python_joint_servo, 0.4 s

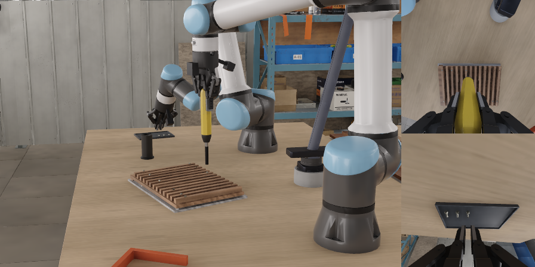R joints -44 14 149 193 107 27, 409 -671 53, 15 -55 -82, 97 26 0, 9. L joints 46 4 100 103 90 -113, 315 -37 254, -2 0 -100, -37 93 0, 29. Camera 569 1569 539, -14 -96 -23, -99 15 0
right.servo_j([-0.768, 0.244, 2.593, 3.366, 1.868, 0.463])
right.gripper.move(0.009)
left.servo_j([0.799, 0.062, 1.747, 1.800, 1.563, -1.969])
left.gripper.move(0.029)

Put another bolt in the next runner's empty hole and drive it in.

right.servo_j([-0.731, 0.340, 2.630, 3.542, 1.914, 0.480])
right.gripper.move(0.010)
left.servo_j([0.657, -0.070, 1.829, 1.749, 1.565, -2.111])
left.gripper.move(0.019)
